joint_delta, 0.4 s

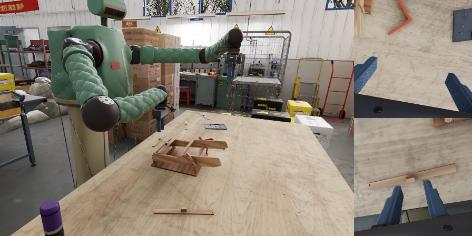R joints 66 39 -93 136 -116 91 94, 458 -58 836, 0 -1 -100, 5 -100 1, 34. L joints 90 34 -78 97 91 -101 63, 804 101 1134, 0 0 -100, 0 100 0, 110. Torso joints 691. Camera 947 -1071 1248, -34 89 -29, 93 37 3

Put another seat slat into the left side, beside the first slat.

R489492493495484496504500
